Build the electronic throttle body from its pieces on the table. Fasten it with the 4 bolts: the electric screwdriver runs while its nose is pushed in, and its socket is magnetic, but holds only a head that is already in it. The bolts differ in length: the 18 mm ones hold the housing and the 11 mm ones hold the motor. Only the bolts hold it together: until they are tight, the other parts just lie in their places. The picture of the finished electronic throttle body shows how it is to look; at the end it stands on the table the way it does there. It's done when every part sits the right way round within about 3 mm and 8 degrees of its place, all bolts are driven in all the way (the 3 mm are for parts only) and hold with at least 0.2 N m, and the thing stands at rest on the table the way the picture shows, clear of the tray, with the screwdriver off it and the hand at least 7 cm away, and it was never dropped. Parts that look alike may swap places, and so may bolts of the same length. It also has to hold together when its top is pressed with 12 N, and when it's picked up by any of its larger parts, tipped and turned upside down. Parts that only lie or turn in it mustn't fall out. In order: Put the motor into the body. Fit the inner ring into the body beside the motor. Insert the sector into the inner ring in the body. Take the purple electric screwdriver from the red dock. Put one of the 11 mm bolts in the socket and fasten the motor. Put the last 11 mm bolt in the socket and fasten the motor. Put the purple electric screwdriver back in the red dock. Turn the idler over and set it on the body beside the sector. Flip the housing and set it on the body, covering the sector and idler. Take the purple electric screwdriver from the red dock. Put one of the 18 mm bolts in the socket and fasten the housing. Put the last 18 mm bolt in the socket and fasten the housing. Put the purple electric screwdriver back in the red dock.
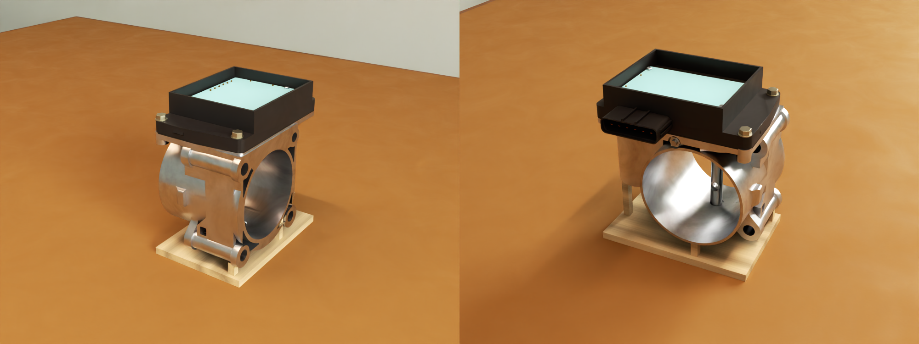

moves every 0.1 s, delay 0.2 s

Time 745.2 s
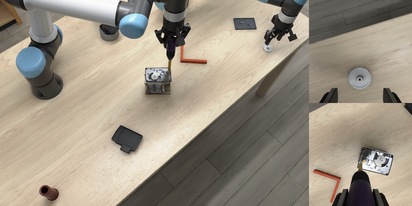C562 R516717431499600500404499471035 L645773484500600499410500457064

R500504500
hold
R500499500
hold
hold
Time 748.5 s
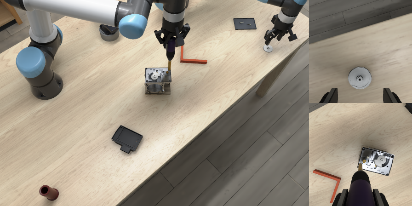C562 R516717431500600500404500471035 L645773484500600499410500457064

R501499501
hold
R500499500
R499501500
hold
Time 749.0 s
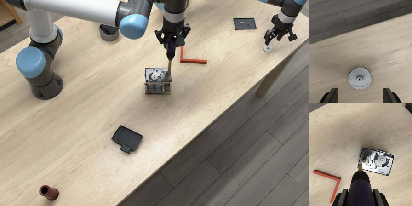C562 R516717431499600500404499471035 L645773484500600499410500457064

R500500500
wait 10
R500500500
R500501500
R501502500
R501504499
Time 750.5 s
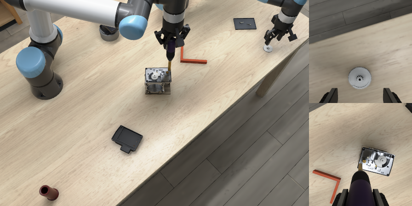C562 R516718431500600500404500471035 L645773484500600499410500457064

R500505499
hold
R500503500
hold
hold
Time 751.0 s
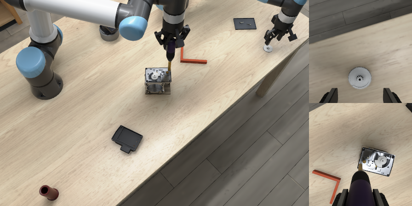C562 R516719431500600500404500471035 L645773484500600499410500457064

hold
R500504500
hold
hold
R501504500
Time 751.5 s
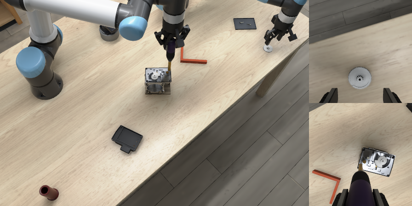C562 R516719431500600500405500470035 L645773484500600499410500457064

R500504500
hold
hold
hold
R500504499
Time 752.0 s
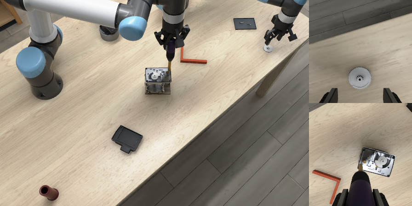C562 R516719431500600500405500470035 L645773484500600499410500457064

R501504500
hold
hold
hold
hold
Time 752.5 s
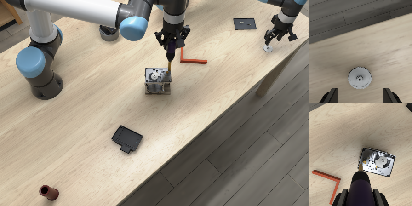C562 R516719431500600500405500470035 L645773484500600499410500457064

R500504499
hold
R499503499
hold
hold
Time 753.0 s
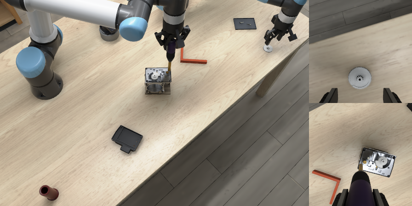C562 R516720431500600500405500470035 L645773484500600499410500457064

R500504500
hold
hold
hold
hold
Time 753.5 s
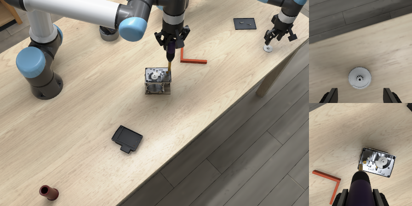C562 R516720431500600500404500470035 L645773484500600499410500457064

hold
hold
R499503500
hold
hold
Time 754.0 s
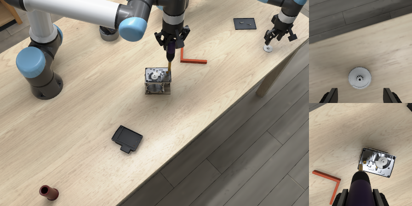C562 R516720431500600500404500470035 L645773484500600499410500457064

hold
hold
hold
hold
hold
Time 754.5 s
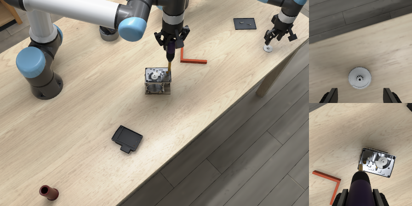C562 R516720431501600500404501471035 L645773484500600499410500457064

hold
hold
hold
hold
hold
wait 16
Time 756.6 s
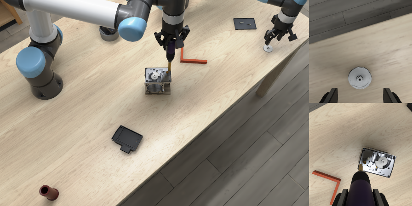C562 R516720431501600500404501471035 L645773484500600499410500457064

hold
hold
hold
hold
hold
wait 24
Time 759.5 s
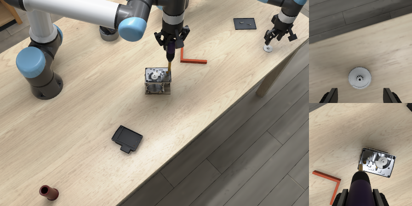C562 R516720431501600500404501471035 L645773484500600499410500457064

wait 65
R500502500
R500500500
R500497500
R500492500
R500485499
R499480498
